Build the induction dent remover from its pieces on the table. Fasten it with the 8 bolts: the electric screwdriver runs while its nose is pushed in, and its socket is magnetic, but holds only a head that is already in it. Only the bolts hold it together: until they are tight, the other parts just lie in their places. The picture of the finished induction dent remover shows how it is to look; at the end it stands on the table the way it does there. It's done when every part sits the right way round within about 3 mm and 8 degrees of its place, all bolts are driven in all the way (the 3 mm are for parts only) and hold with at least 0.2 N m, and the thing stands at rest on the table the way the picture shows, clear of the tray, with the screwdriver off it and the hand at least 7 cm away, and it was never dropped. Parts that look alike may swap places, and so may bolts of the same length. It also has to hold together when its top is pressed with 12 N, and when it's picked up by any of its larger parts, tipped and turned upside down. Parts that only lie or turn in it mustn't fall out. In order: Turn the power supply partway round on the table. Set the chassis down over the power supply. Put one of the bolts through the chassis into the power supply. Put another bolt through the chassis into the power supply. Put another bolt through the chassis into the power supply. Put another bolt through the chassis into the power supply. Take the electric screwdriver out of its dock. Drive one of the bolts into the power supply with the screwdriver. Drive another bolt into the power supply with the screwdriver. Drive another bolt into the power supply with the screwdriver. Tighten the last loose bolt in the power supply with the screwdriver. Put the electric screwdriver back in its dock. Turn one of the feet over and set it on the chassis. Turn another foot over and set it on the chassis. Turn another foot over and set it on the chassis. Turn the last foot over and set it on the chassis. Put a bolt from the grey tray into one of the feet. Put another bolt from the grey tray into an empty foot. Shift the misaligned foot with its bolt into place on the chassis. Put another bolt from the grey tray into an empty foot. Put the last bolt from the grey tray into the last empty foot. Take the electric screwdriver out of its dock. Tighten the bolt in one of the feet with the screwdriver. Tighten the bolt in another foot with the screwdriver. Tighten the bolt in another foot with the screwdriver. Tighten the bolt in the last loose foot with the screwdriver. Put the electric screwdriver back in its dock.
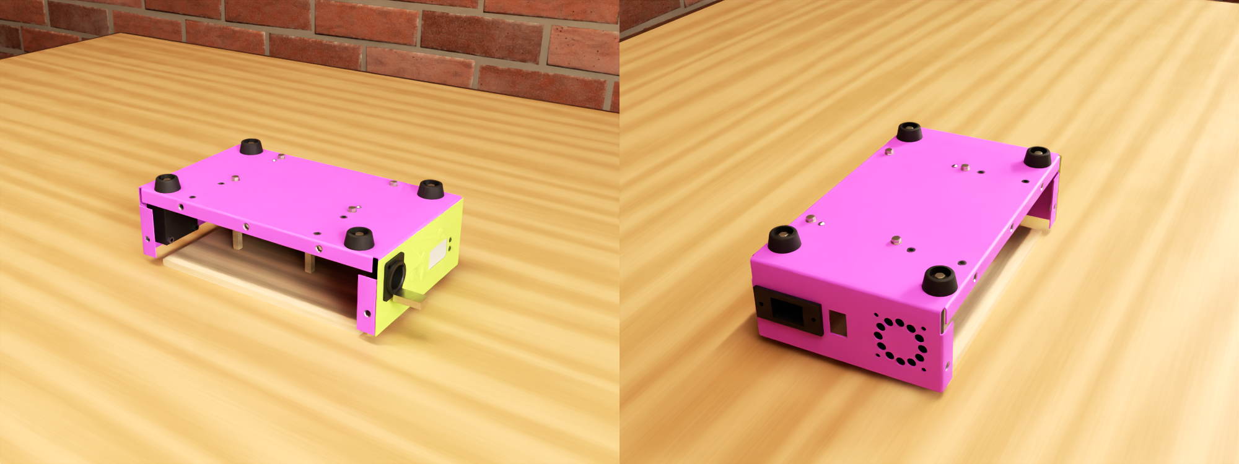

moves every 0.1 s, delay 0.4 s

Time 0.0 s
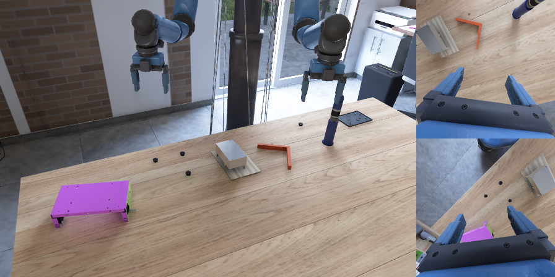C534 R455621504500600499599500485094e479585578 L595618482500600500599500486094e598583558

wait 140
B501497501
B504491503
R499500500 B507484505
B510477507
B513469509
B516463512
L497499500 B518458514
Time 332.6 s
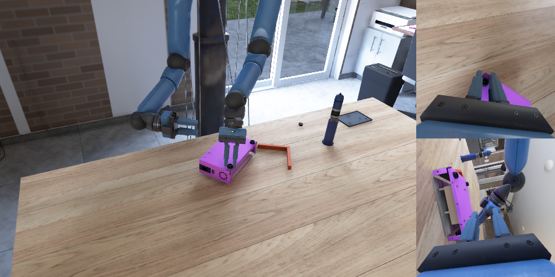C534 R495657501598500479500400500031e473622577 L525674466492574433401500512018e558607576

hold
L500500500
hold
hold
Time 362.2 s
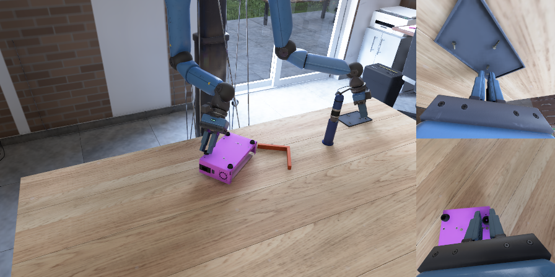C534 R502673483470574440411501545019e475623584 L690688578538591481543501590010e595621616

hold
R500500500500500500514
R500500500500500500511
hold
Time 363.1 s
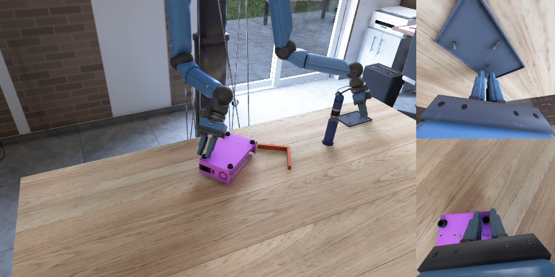C534 R501674481470574440411501545030e476623583 L690688578538591481543501590010e595621616

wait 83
L500500500
L500503501
L501505501
L501506500
L500506500
L500505500
L500503500
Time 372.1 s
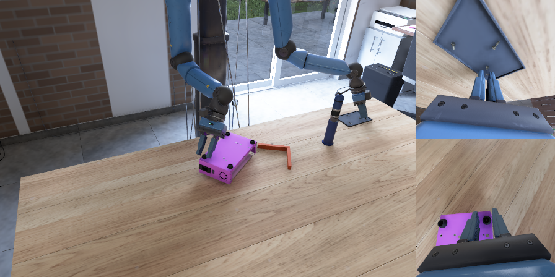C534 R501674481470574440411501545030e476623583 L690689578538591481543501590010e595620616

hold
hold
hold
hold
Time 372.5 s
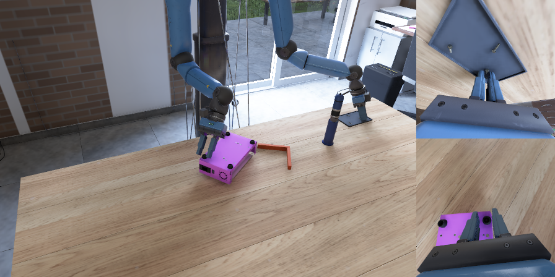C534 R501674481470574440411501545030e476623583 L690691578538591481543501590010e596620616

L500501500500500500497
hold
hold
hold
L500501500500500500497
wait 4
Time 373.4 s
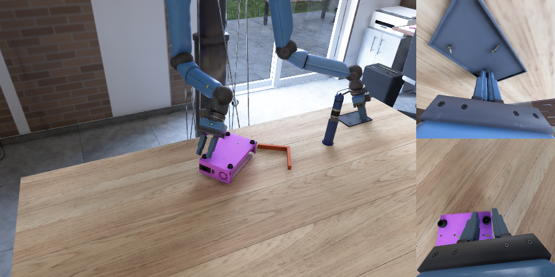C534 R501674481470574440411501545030e476623583 L690691578538591481543500590002e596620616

L500501499500500500507
hold
hold
hold
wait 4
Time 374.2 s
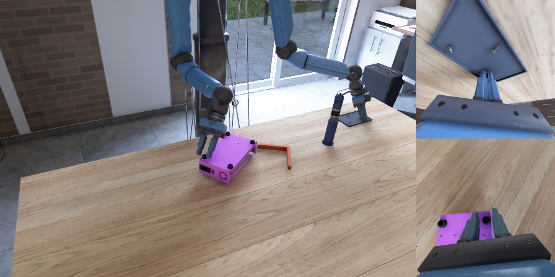C534 R501674481470574440411501545030e476623583 L690691578538591481543500590002e596620616

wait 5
L500501500500500500490
R501499500 L499500500
R501497499 L499498500
R502494499 L499494500
R503492501 L499490499500500501500
R510492503499498501500 L494489497500498504500
R521492505499495501496 L487490495499496507500
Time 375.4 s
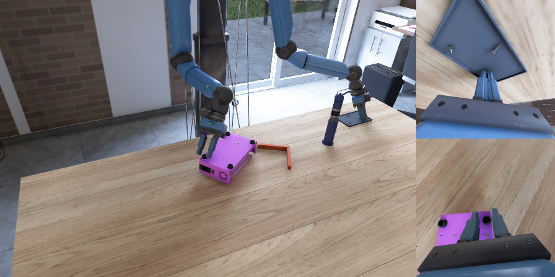C534 R501674480470574440411501545030e476623583 L690691578538591481543500590002e595620616

R532493509498493500500 L479492492499493511500
R541493513496492500487 L473494489500491514500
R545493518495494498500 L469495488500490515500
R546491522494497494497 L466496487499489516500
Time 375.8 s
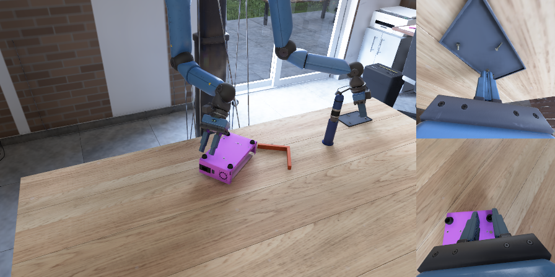C534 R505671481471573439410500543030e477623582 L688687577535592482541502591001e595621616

R544490525496501491500 L462497486498488516500
R543490527500506489500 L457495485497488516500
R542494525507510487500 L453495483496487517500
R542500520515512486500 L451496480496486518500
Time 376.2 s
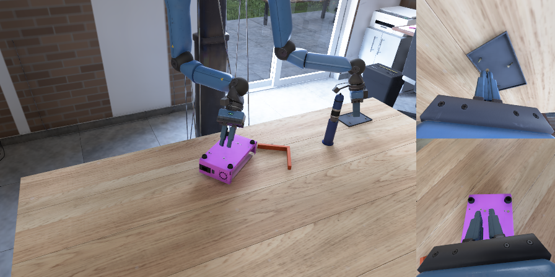C534 R523668489479570432406505534014e477623582 L676685572518597485526510596002e594621615

R541505519522511485500 L452497479495486519500
R541506521527507484500 L453497480495486519500
R540504526528504482500 L453495482495487519500
R540501531527502479500 L451494483495487520500
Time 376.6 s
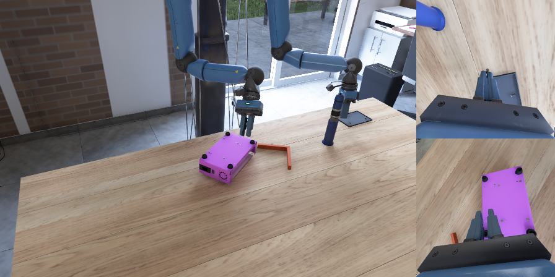C534 R544665501485579440414519547014e485622577 L654682563494598480499520598002e589621615

R541496534525501479500 L451491483495486522500
R543490536523502482500 L450488483495485523500
R544488535522502485500 L451488483495485523500
R543488535523502488500 L453489483496486524500
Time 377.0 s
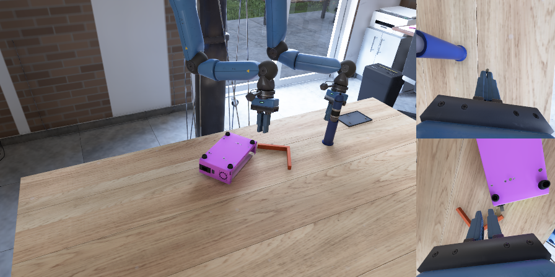C534 R560666511501596473422518560014e493621572 L636681556475592471476523594002e586622617

R542489534523502489500 L455488483497487523500
R541491531523502489500 L457487484497488522500
R534495525520502490500 L465488487498490518500
R523500516514503492500 L477491491499493513500
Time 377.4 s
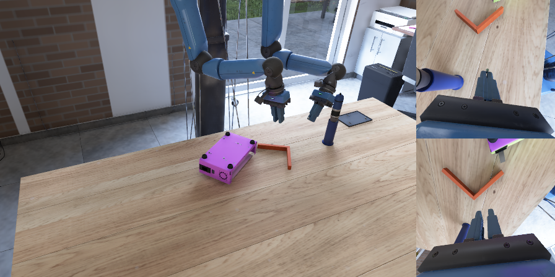C534 R579662527525597506428514568014e498619568 L614676548454577457449517584002e579623621

R513504508508502495500 L488494495499496507500
R505505503504501498500 L496497498499498503500
R502504500
hold
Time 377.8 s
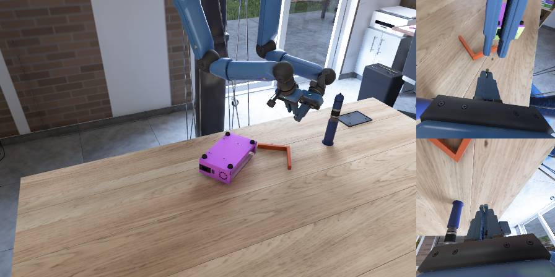C534 R595660541539585535432501573014e506616563 L597671541441559445432501574002e573623626

hold
hold
hold
hold
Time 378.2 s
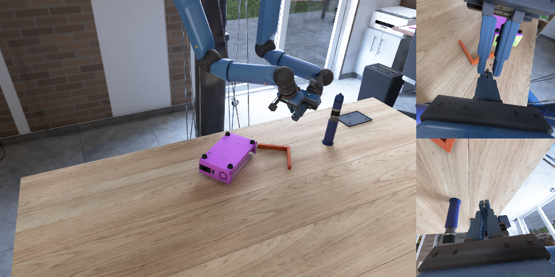C534 R597662541541583538432500573014e506615563 L596670540440557443431500572002e573623626

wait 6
R499502500
R499504500
R499506500
R499506500
R499504500
hold
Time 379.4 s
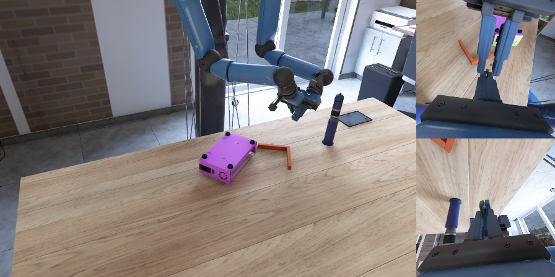C534 R597662541541583538432500574014e506615563 L596670540441557443431500572002e573623626

hold
R500500501500500500486
hold
hold
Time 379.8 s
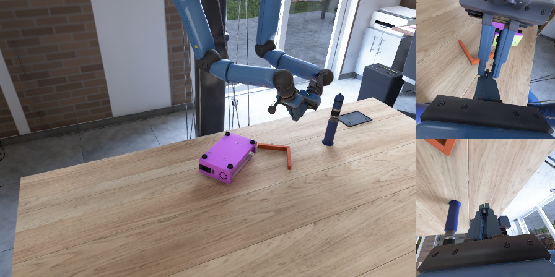C534 R596664541541583538432500574014e506616563 L596670540441557443431500572002e573623626

hold
hold
hold
hold
hold
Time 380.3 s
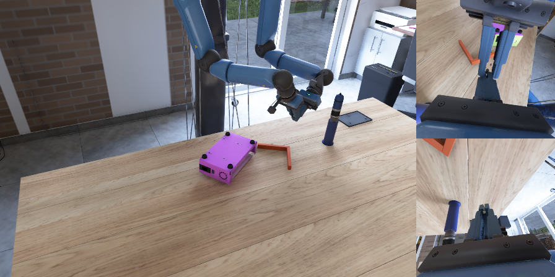C534 R596664542541583538432500574014e506616563 L596670540441557443431500572002e573623626

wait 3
L500499500500500500520
R499500500500500500500
hold
hold
L500500500
hold
hold
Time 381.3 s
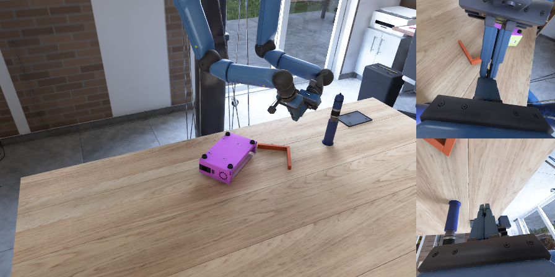C534 R596665541541583538432500574006e506616563 L596670540440557444431500573010e573623626

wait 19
R500499500 L501499501
R500498500 L502497503
R500496499 L504495504500500499500
R498494498 L507495506500501498500
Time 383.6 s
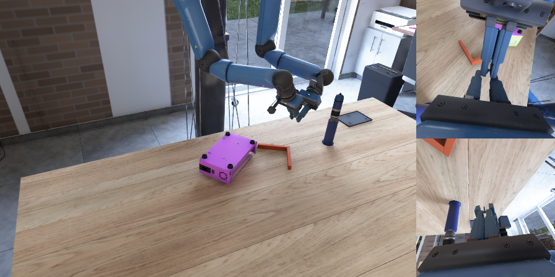C534 R596665541541583538432500574006e506616563 L596670540440557444431500573022e573623626

R492494492500501500500 L513497507499502495500
R484495485501502500500 L519501506498504490492
R475497477501504500500 L524506506497506484500
R468501470501505500500 L530511507497508479487
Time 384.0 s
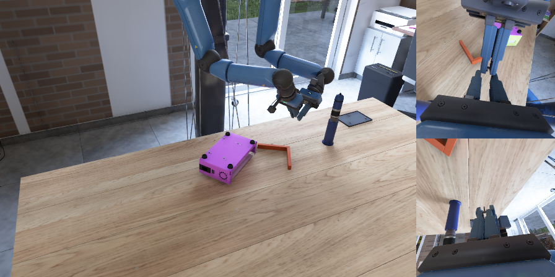C534 R596663541541583538432500574006e506616563 L598669542441558444431500573022e573623626

R464502465501505500500 L534513508497510476500
R462501463501505500500 L535513508498511476500
R461501463501506500500 L537514509499511476500
R460501465500507500500 L538514509499512476500
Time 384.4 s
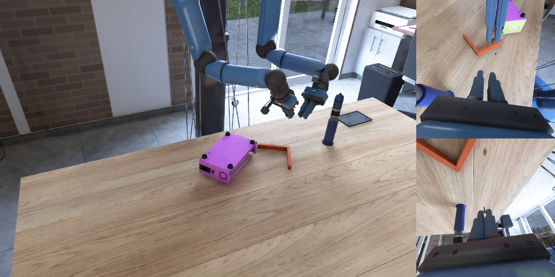C534 R586662531544582536437499577006e500617562 L609671545451569446441518578007e574623625

R459501468500507500500 L538513510500513476500
R458501470500507500500 L538512511501513476500
R458502473500507500500 L538510511502513477500
R457503475500507501500 L538508512503514478500
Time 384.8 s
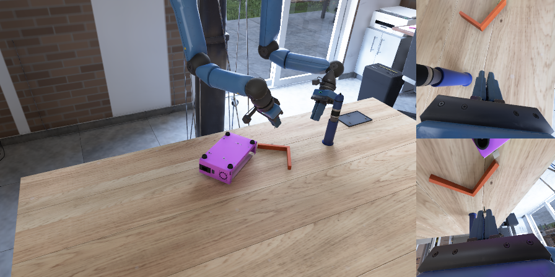C534 R571662516547581534443499582006e495618559 L623676549467581451462536585007e576623623

R456502476499507501500 L537506512504514478500
R455500476499507500500 L535506512505514479500
R454500477499508500500 L534505512505514479500
R452501478499508501500 L535503511506514480500
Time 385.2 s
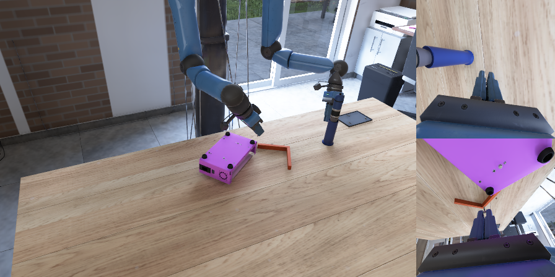C534 R552663502551581529452499588006e489618558 L640681554488590458496542591007e579623621

R451502481499508501500 L534501512507515481500
R451504483499508501500 L533501513507515481500
R456506487500507501500 L530502512507513482500
R462506490500507501500 L526501510507511484500
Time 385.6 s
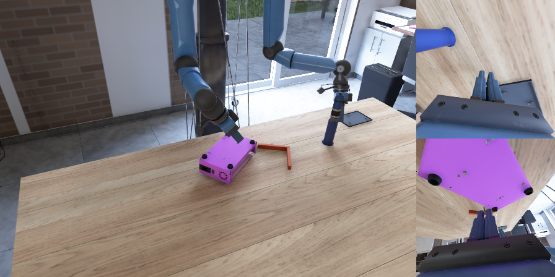C534 R529663490554582521464500593006e482619556 L657684561512594467532528591007e582622620

R473508493499505501500 L519503507505508489500
R484510497500503501500 L511506504503505494500
R492509499 L505506502
R497506500 L501505501500500499500
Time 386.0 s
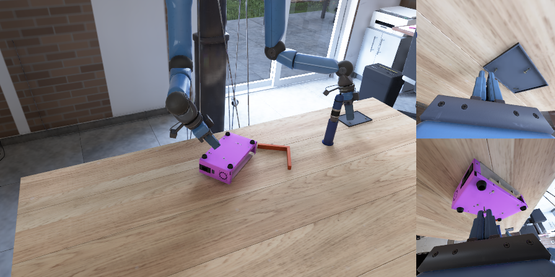C534 R511665484556582515474500597006e477619555 L669684566528592473553509584007e583622619

L500503500
hold
hold
hold
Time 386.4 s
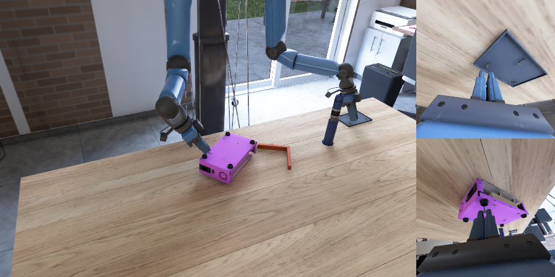C534 R504669483555582512478500598006e475618555 L674687567534590474559501581007e585622619

hold
hold
hold
R500500500
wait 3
R500502500
R499505501
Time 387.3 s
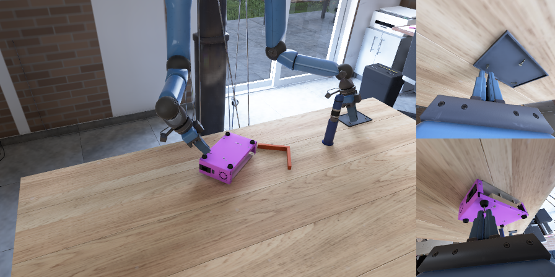C534 R504670483555582512478500598006e475618555 L673687567534590474559501581007e584622619

R499506501
R499505500
hold
R500501500
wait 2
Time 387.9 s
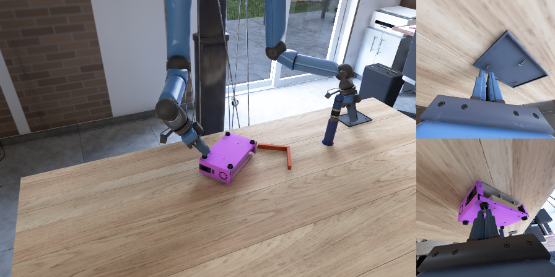C534 R504672483555582512478500598006e475618555 L673687567534590474559501581007e584622619

hold
hold
hold
hold
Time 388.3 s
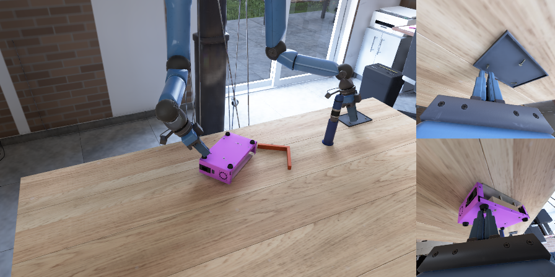C534 R504672483555582512478500598006e475618555 L673687567534590474559501581007e584622619

hold
hold
R501499500
hold
hold
R500500500499500500514
R500500500499500500504
R500499500500500500500
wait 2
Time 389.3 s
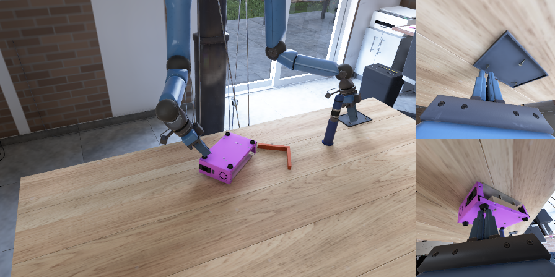C534 R504672483555583512478500598006e475618555 L673687567534590474559501581007e584622619

hold
hold
hold
hold
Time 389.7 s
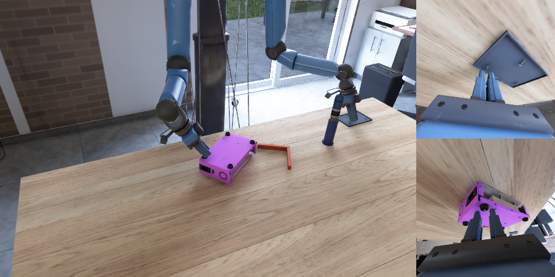C534 R505672483555583512478501598010e475619555 L673687567534590474559501581007e584622619

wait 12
R500500501500500500518
hold
R500500500
hold
hold
hold
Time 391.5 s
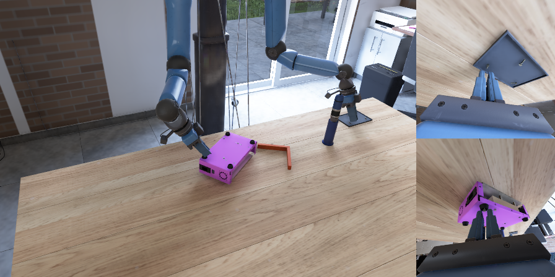C534 R505672483555583512478501598010e475619555 L673687567534590474559501581007e584622619

hold
R499502501
R498504501
R498504501
R499503500
hold
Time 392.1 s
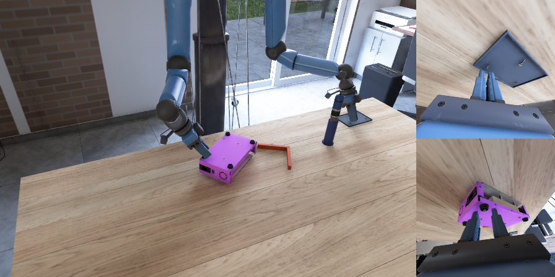C534 R505672483555583512478501598028e475619555 L673687567534590474559501581007e584622619

hold
R500500500500500500472
hold
hold
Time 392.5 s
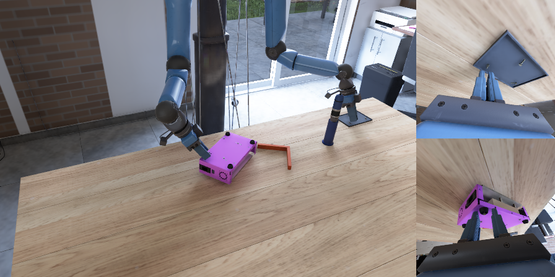C534 R504674483555583512478501598028e475619555 L673687567534590474559501581007e584622619

hold
hold
hold
R502500500
R501500501
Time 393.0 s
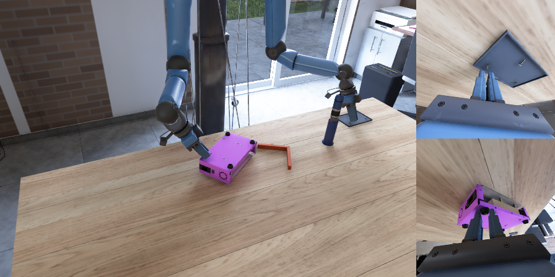C534 R504674483555583512478501598018e475619555 L673687567534590474559501581007e584622619

R497499501
R497499500
R501500498
R502500499
